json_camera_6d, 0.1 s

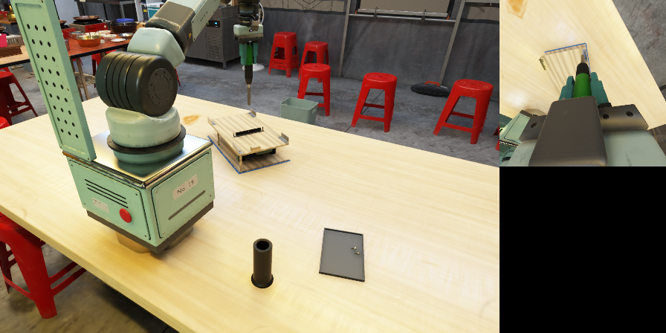R -4 -390 1235, 0 86 52, 91 -22 36, 30. Camera 579, -1 -86 -51
{"arm": {"position": [-0.004, -0.390, 1.235], "rotation": [-0.419, -0.467, 0.779, 0.908, -0.218, 0.358], "gripper": 0.030}}

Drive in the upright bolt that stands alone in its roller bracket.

{"arm": {"position": [-0.004, -0.389, 1.247], "rotation": [-0.427, -0.459, 0.779, 0.904, -0.225, 0.363], "gripper": 0.000}}
